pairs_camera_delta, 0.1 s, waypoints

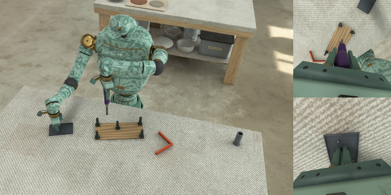R -571 197 1915, -7 76 65, -34 -63 70, 8. L -231 -12 1740, -8 76 64, -39 -61 69, 35. Base. Camera 1441, 7 -76 -65

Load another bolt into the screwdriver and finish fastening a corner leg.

R: position x=+0 y=+1 z=+1 rotation rx=+0.0 ry=+0.0 rz=+0.0 grip=+1 | L: position x=+0 y=+0 z=+0 rotation rx=+0.5 ry=-0.4 rz=-0.3 grip=-10 | base forward=+0 left=-1 turn_left=+0.0
